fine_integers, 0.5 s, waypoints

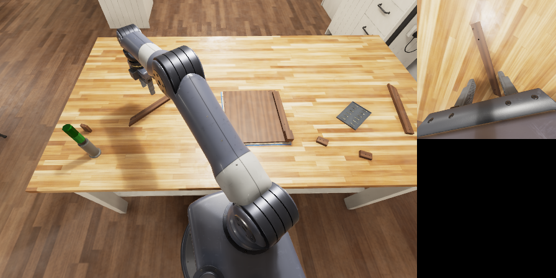R 666 259 879, 0 0 -100, -85 -52 0, 53. Base. Camera 8 140 1480, 50 -11 -86, -22 -98 0
66626,25901,87928,-27382,15337,20,5332,0,0,0

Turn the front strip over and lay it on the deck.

66077,25734,77529,-27475,15258,44,4382,-5,-24,0
